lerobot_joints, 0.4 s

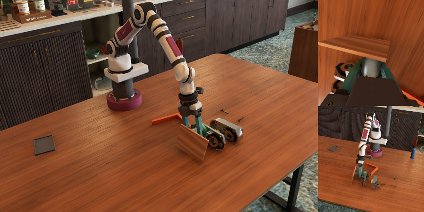R joints 0 46 90 -8 40 67, 494 3 55, 16 2 -99, -97 -18 -16, 47. Camera 1208 -676 737, -70 52 -49, 61 79 -5
{"j1.pos": 0.2, "j2.pos": 46.3, "j3.pos": 89.6, "j4.pos": -8.4, "j5.pos": 40.1, "j6.pos": 67.2, "grip.pos": 59}

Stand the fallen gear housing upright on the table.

{"j1.pos": 2.3, "j2.pos": 45.8, "j3.pos": 89.9, "j4.pos": -2.5, "j5.pos": 40.5, "j6.pos": 61.3, "grip.pos": 47}
